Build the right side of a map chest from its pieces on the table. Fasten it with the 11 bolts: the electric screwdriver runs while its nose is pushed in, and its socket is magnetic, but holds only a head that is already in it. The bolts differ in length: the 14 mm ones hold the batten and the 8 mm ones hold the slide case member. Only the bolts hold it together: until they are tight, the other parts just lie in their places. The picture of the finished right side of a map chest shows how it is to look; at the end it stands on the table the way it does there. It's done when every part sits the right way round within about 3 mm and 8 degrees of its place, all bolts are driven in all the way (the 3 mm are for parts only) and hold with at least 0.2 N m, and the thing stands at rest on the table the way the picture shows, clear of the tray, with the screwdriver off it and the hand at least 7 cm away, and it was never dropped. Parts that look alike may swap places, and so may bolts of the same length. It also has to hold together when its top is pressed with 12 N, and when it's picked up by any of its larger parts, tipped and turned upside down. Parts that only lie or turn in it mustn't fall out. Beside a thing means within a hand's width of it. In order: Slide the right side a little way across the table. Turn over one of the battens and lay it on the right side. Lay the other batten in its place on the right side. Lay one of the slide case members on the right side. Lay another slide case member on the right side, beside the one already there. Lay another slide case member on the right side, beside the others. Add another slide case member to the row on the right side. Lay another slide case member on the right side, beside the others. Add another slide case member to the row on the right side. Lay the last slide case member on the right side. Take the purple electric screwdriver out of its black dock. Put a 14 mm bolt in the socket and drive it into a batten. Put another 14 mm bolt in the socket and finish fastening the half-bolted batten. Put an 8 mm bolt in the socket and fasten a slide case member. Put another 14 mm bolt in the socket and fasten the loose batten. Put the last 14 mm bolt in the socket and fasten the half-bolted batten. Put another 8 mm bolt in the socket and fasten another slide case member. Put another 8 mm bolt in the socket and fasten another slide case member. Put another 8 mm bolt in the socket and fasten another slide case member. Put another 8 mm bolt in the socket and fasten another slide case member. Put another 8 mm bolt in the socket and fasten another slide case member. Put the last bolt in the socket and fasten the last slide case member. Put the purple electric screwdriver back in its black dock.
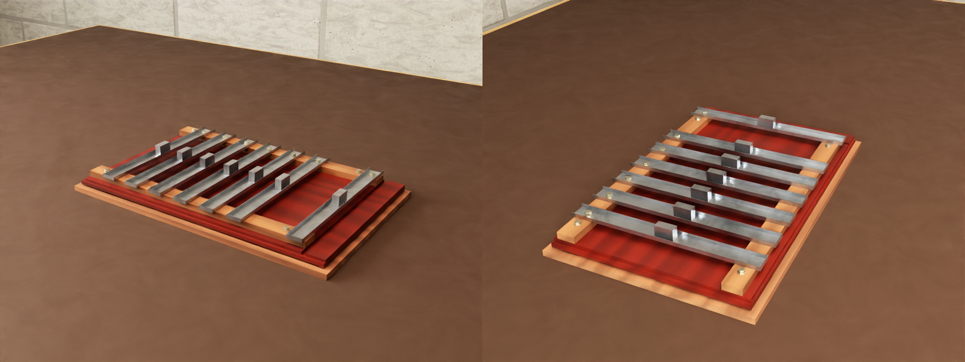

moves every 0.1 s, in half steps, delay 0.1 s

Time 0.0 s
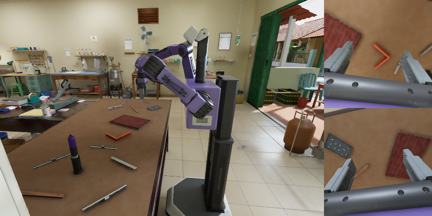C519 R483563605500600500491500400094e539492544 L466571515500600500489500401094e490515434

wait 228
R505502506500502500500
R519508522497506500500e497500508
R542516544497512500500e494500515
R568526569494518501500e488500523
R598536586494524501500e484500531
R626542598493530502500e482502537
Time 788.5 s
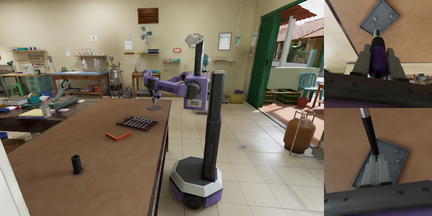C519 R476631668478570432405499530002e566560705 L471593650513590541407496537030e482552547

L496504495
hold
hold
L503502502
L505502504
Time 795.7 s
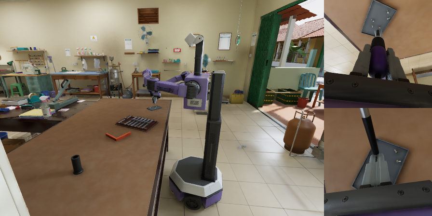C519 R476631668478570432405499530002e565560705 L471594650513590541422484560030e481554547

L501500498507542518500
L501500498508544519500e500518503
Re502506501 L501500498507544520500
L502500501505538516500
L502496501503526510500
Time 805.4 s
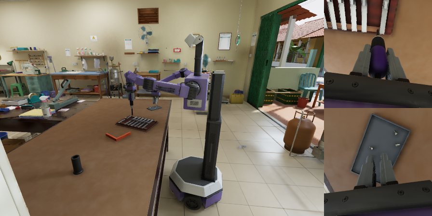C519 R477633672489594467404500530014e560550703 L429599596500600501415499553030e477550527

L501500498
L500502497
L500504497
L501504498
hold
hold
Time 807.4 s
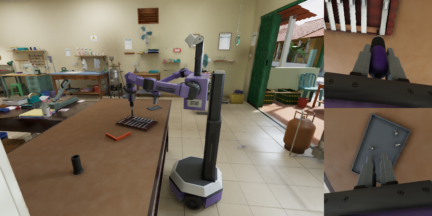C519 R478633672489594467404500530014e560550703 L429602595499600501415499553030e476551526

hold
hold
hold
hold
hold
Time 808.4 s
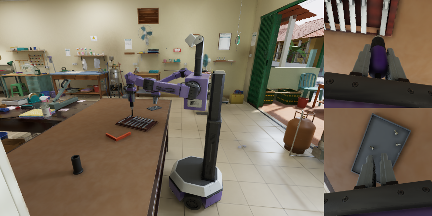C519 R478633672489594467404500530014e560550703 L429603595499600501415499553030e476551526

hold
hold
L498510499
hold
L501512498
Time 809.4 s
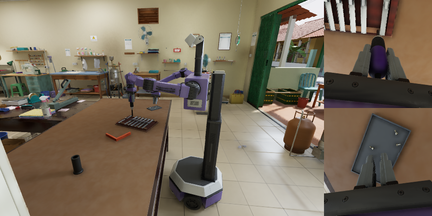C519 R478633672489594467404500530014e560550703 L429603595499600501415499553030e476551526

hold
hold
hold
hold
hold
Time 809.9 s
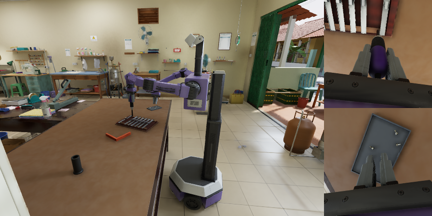C519 R478633672489594467404500530014e560550703 L429603595500600502415499553030e476552526

L500510500
hold
hold
hold
hold
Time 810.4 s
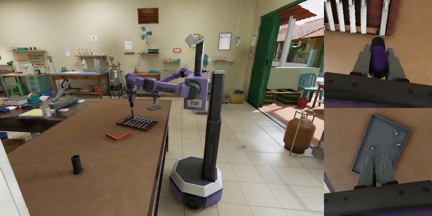C519 R478633672489594467404500530014e560550703 L429603595499600501415499553030e476552526

hold
hold
L498510499
hold
hold
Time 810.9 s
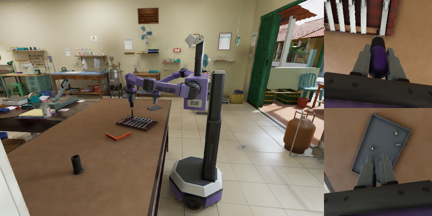C519 R478633672489594467404500530014e560550703 L429603595499600501415499553030e476552526

hold
L500510500
hold
hold
hold
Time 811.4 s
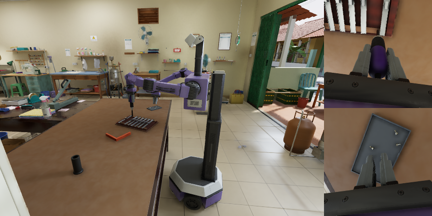C519 R478633672489594467404500530014e560550703 L429604595499600501415499553030e476552526

hold
hold
hold
L498510499
hold
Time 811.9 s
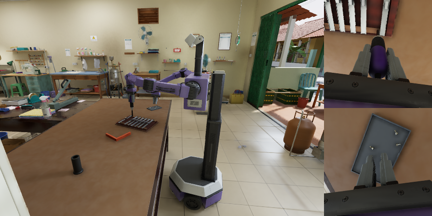C519 R478633672489594467404500530014e560550703 L429604595499600501415499553030e476552526

L499510502
hold
L500508500
hold
L498508499
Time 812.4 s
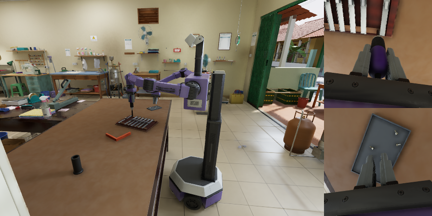C519 R478633672489594467404500530014e560550703 L429604595500600501415499553030e476552527

hold
hold
hold
hold
L500506500
L502500501
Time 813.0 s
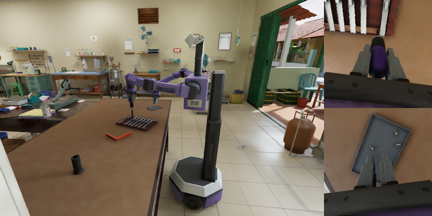C519 R478633672489594467404500530014e560550703 L429604595500600501415499553030e476552526

L500496503500498500500
L502496501500494500500
L502498501500492500500
hold
L500496500
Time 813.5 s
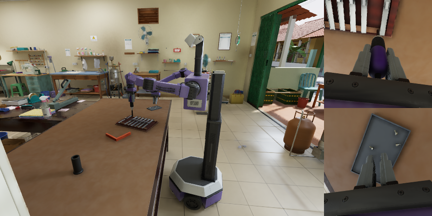C519 R477633672489594467404500530014e560550703 L429603596499600501413499550030e476551526

L502494501e498506499
L503492500500502500500
hold
L503492500
hold
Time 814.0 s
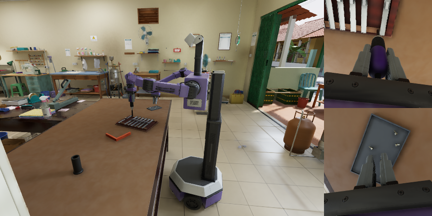C519 R477633672489594467404500530014e560550703 L429603596499600501413499550030e476552526

hold
hold
hold
hold
hold
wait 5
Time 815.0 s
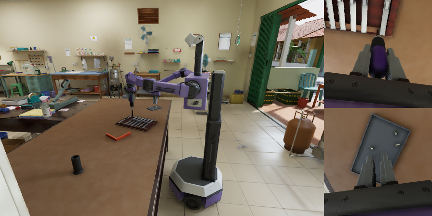C519 R477633672489594467404500530014e560550703 L429602596499600501414499550030e476552526

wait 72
R504500501507504498500 L500488500
R508502503514510495500 L500478500
R517504508527522488500 L500460500
R526506509537532481500 L501446498
R535508514548540473500 L501446498
R539508515553544470500 L501454498
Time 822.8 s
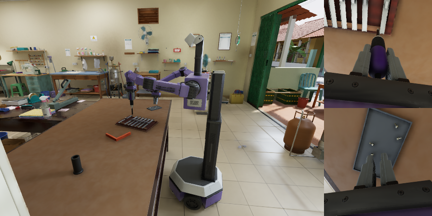C519 R480634673492598480408501539014e559546701 L429597596499600501414499550030e477549527

R536516515549540472500 L501472498
R529524512541534476500
R520528507525522484500
R512528504514512491500 L500498500
R507520500
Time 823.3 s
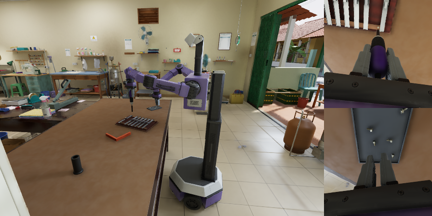C519 R486638675510599511422501563014e548539694 L429592595499600501414499550030e477546527

R503512500
hold
R500502500
hold
R500500500
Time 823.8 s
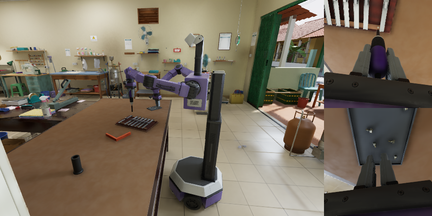C519 R487640676511598513423500564014e546540693 L429592596499600501414499550030e477546528

hold
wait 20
R500500500500500500494
R498500496
R496500492
R493502490
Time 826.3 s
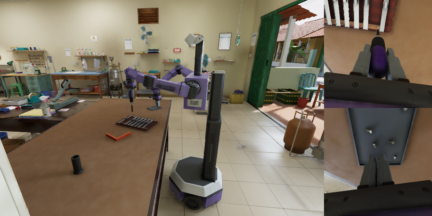C519 R487640675511598513423500564007e546540693 L429592596499600501414499550030e477546528

R491502488
R491504488498502499500
R494506491
R498510496
R500512500
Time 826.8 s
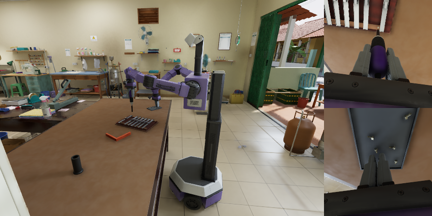C519 R485641673512598513424501565007e544541692 L429592596499600501414499550030e477546528

R500512500
R500512500
R500510500
R500508500
R500500500
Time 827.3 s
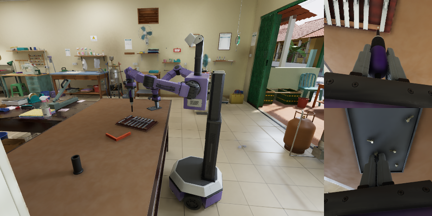C519 R485643673512598513424501565006e543542692 L429591595499600501414499550030e477546528

hold
hold
hold
hold
hold
R501500498500500500503
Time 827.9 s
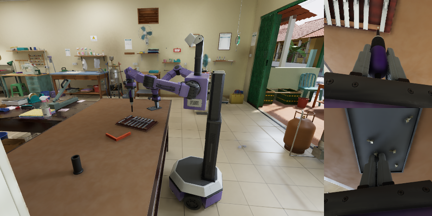C519 R485643673512598513424501565007e543542692 L429592595499600501414499550030e477546528

R501500498500500500504
hold
R498500499500500500496
hold
R498500496
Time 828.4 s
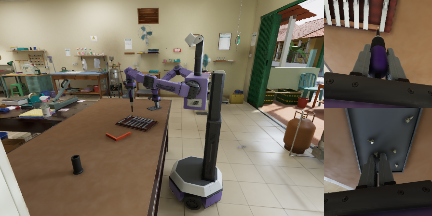C519 R485643673512598513424501565003e543542691 L429592596499600501414499550030e477546528

R498500496500500500495
hold
hold
hold
hold
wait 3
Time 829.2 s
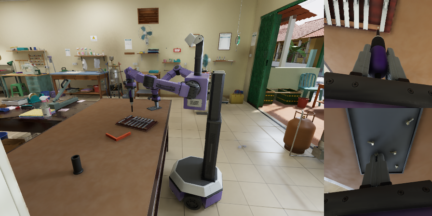C519 R485643673512598513424501565002e542542691 L429592596499600501414499550030e477546528

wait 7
R502496501 L505496504
R502488501 L512494514503498500500
R500476500498498503500 L524492531507498498500
R497464498491494506500 L545486554512496494500
R491458496479490514500 L563482573516494492500
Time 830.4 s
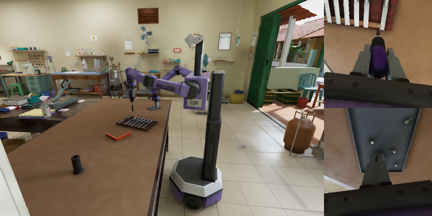C519 R485642673512599512424501565002e543542691 L430591597500600502413499550030e478545528

R483458492465482523500 L575476587519494492500e504496521
R477464490452474534500 L582476594522492491500
R472470487440468540500 L585478600523492490500
R471476485431464541500 L585482600523492490500
R472480487430464540500 L587486601523492490500e507504530
